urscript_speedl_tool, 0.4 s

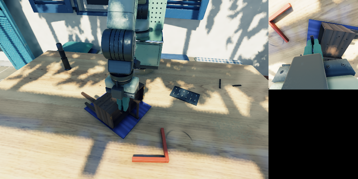R -35 349 306, 0 100 0, -95 0 31, 8. Camera 502, 1 66 75, 100 -1 0

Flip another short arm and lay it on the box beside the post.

speedl(in_tool([-0.041, 0.041, -0.012, 0.01, 0.01, -1.12]), a=5)
rq_move(239)
